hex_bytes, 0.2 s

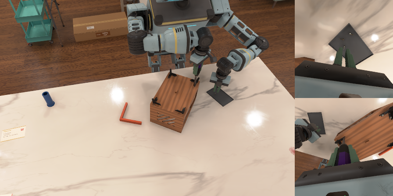R 260 801 870, 1 100 0, -69 1 -72, 29. L 431 1038 944, 0 100 0, 93 0 -37, 10. Base. Camera 1082, -1 76 65, 100 1 0

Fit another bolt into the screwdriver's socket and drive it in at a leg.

7FE807804800800800FF57BF7FC79C800800800D05800800800
